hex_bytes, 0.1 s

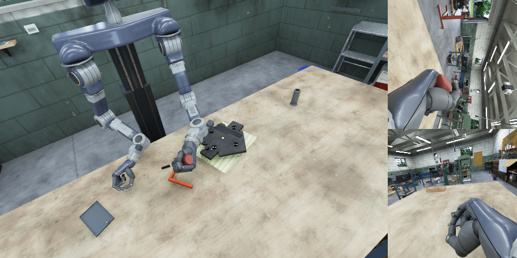R -399 724 411, 15 61 -77, -88 -26 -39, 0, tips 18 38 105, 20 51 107, 6 45 62, -10 43 56, -22 42 51. L -138 493 360, -69 -44 -58, -34 -52 78, 0, tips 36 -64 103, 19 -35 73, 5 -34 73, -9 -29 69, -20 -28 67. Base. Camera 829, -8 68 73, 99 12 0

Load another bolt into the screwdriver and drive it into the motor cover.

81C7437D87FF8537BBFFF8008008008008008008008008008008008008008008008008008008037FF7F3FFF800800800800800800800800800800800800800800800800800800
